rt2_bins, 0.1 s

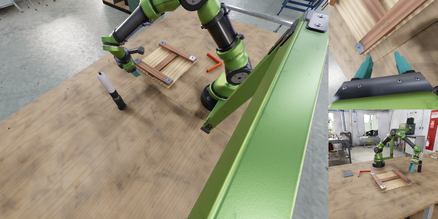R 455 157 82, 14 -41 -90, -85 41 -32, 62. Camera 19 449 527, 29 -37 -88, -79 -61 0

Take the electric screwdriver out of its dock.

0 113 138 130 136 110 115 86
